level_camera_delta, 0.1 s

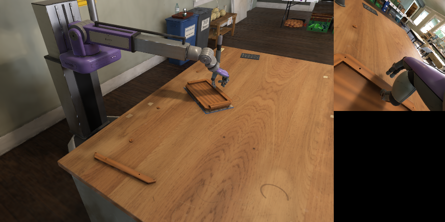R 296 632 1155, -1 100 -1, 95 2 33, 42, tips 15 19 122, 24 76 123, 7 76 123, -9 31 78, -18 33 71. Base. Camera 698, -1 58 82, 100 2 0

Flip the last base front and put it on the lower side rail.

R494494497500499500501t500500500i500499500m500500500r500500499l500500500 B500500500
